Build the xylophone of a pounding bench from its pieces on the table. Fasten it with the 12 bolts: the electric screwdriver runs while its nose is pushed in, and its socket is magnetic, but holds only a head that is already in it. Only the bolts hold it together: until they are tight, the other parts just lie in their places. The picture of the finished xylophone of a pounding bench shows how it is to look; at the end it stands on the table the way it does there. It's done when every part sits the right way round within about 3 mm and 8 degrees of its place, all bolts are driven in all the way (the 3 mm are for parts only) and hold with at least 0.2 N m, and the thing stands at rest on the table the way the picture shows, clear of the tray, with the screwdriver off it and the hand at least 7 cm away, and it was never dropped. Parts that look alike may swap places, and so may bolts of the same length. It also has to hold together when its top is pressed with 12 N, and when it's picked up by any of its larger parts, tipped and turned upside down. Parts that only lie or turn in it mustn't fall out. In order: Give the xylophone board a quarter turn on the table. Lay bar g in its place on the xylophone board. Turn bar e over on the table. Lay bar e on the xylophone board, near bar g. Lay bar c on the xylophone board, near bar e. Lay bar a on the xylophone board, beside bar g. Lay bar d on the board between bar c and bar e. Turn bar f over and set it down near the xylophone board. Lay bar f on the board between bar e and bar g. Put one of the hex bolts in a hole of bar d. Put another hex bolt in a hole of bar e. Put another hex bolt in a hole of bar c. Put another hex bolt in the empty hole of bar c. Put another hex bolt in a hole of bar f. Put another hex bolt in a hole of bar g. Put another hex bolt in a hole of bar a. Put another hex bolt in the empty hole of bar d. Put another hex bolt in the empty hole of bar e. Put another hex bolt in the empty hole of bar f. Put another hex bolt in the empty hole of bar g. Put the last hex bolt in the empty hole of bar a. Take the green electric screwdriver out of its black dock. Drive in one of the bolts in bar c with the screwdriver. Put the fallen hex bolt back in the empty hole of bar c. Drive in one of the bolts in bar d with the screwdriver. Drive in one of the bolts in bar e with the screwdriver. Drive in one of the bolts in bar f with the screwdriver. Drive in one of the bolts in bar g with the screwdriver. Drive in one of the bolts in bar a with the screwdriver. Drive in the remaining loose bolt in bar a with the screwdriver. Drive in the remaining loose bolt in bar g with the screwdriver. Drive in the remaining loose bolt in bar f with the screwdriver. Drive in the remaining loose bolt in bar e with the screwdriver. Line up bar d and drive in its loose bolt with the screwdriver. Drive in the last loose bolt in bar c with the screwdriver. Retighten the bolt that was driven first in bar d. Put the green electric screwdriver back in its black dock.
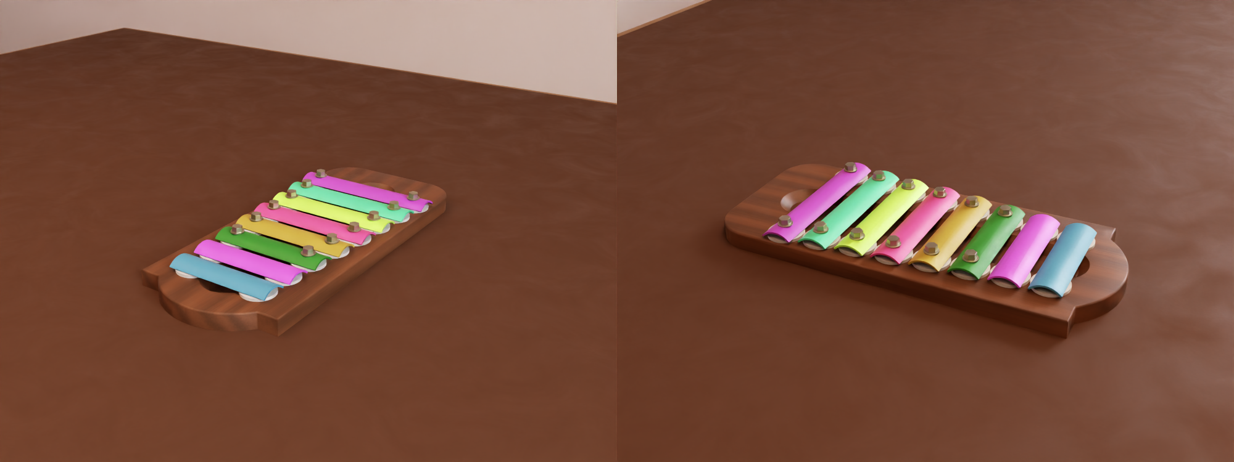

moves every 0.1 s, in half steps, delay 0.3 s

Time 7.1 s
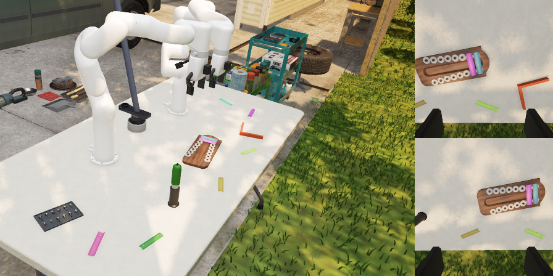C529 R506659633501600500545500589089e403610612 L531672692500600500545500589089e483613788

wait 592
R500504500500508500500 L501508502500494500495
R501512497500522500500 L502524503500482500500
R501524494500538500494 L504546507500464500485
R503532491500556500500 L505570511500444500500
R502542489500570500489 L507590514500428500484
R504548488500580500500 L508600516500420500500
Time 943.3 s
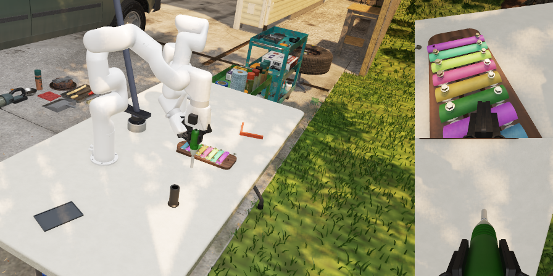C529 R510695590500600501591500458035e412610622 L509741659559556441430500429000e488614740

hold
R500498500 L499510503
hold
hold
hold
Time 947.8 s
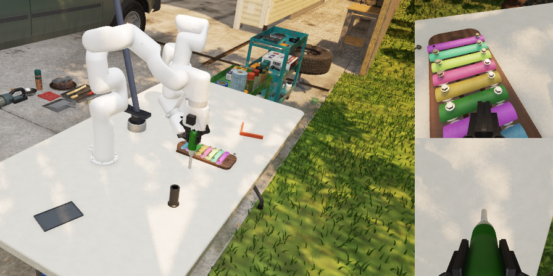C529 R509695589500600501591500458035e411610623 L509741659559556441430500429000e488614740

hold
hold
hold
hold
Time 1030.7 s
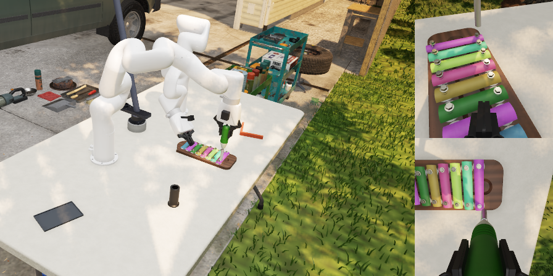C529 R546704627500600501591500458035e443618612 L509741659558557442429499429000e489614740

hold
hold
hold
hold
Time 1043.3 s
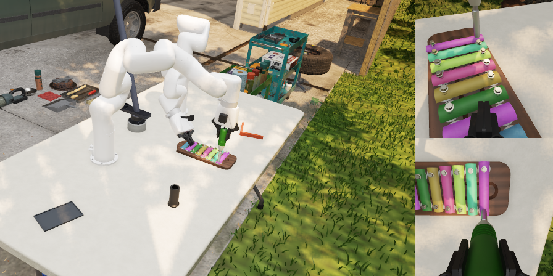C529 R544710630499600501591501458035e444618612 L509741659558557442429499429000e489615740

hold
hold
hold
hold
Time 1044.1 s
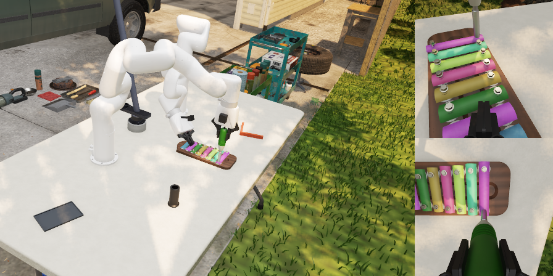C529 R544710630499600501591501458035e444618612 L509741659558557442429499429000e489615740

hold
hold
hold
hold
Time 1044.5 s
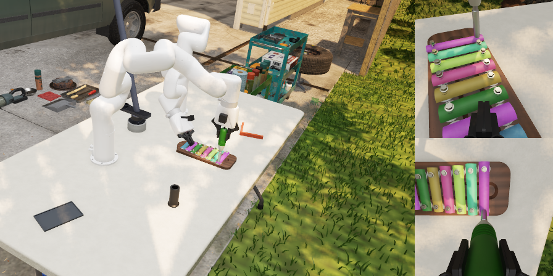C529 R544710630499600501591501458035e444618612 L509741659558557442429499429000e489615740

hold
hold
hold
hold
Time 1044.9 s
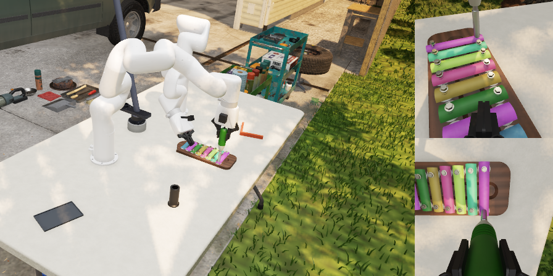C529 R544710630499600501591501458035e444618612 L509741659558557442429499429000e489615740

hold
hold
hold
hold
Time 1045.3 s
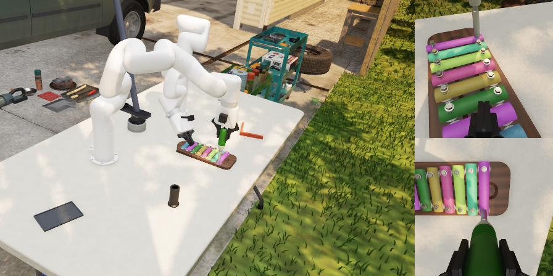C529 R544710630499600501591501458035e444618612 L509741659558557442429499429000e489615740

hold
hold
hold
hold
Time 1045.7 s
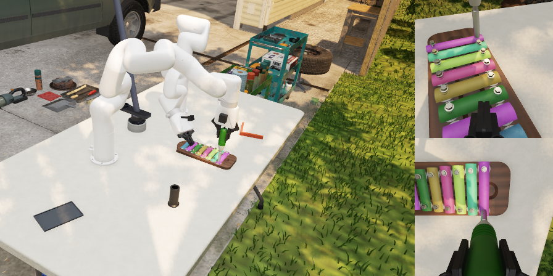C529 R544710630499600501591501458035e444618612 L509741659558557442429499429000e489615740

hold
hold
hold
hold
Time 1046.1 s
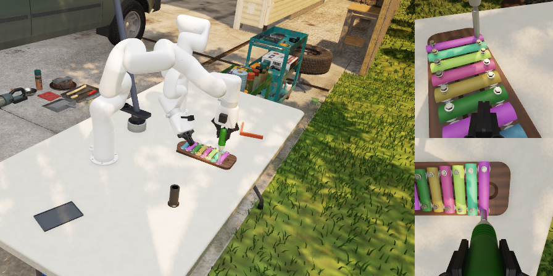C529 R544710630499600501591501458035e444618612 L509741659558557442429499429000e489615740

hold
hold
hold
hold
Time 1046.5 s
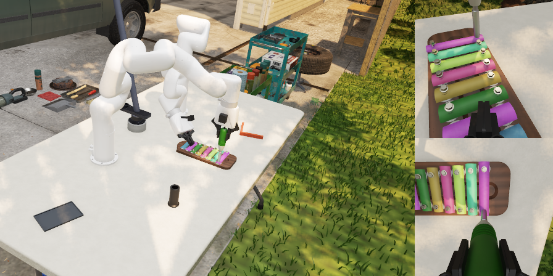C529 R544710630499600501591501458035e444618612 L509741659558557442429499429000e489615740

hold
hold
hold
hold
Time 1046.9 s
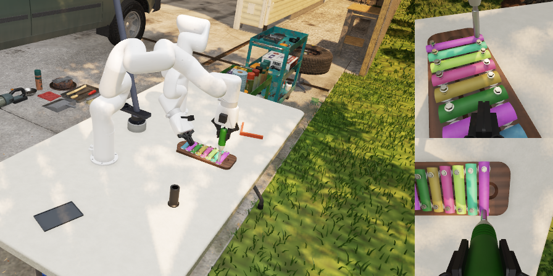C529 R544710630499600501591501458035e444618612 L509741659558557442429499429000e489615740

hold
hold
hold
hold
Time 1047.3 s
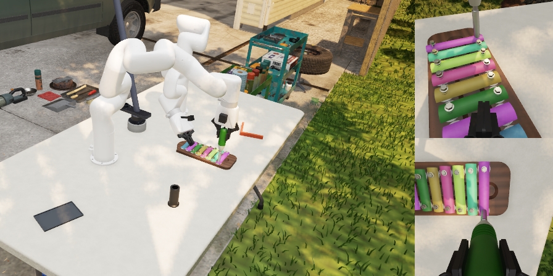C529 R544710630499600501591501458035e444618612 L509741659558557442429499429000e489615740

hold
hold
hold
hold
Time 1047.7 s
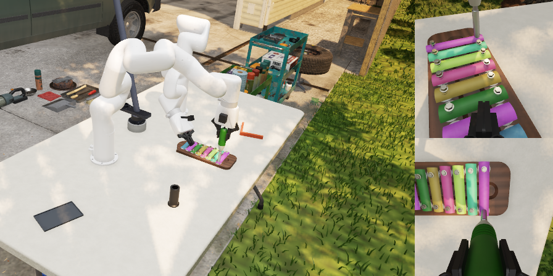C529 R544710630499600501591501458035e444618612 L509741659558557442429499429000e489615740

hold
hold
hold
hold
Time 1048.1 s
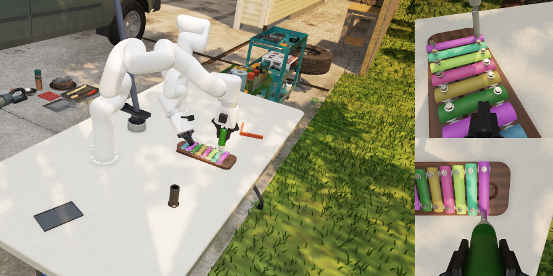C529 R544710630499600501591501458035e444618612 L509741659558557442429499429000e489615740

hold
hold
hold
hold
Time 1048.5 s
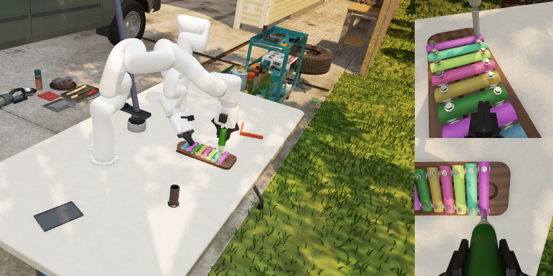C529 R544710630499600501591501458035e444618612 L509741659558557442429499429000e489615740

hold
hold
hold
R497516499
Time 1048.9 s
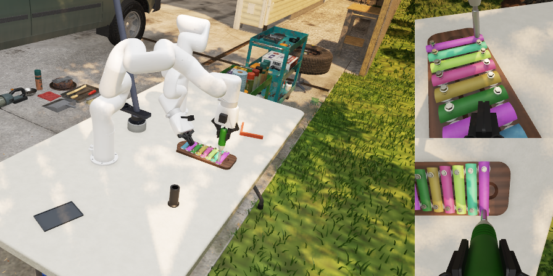C529 R544710630499600501591501458035e444618612 L509741659558557442429499429000e489615740

hold
hold
hold
hold
